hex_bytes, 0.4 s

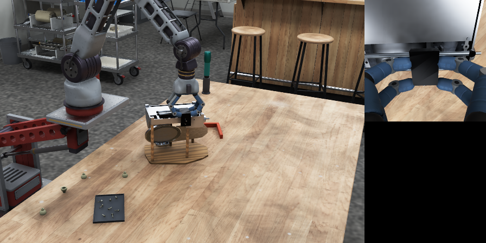R 23 633 1512, -1 100 2, 98 0 22, 33, tips 18 -25 130, 18 24 130, -18 24 130, -18 -24 130. Base. Camera 825, 1 40 92, 100 -2 0

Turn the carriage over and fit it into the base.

820802813800800800DB5800800800800800800800800800800800800800800800
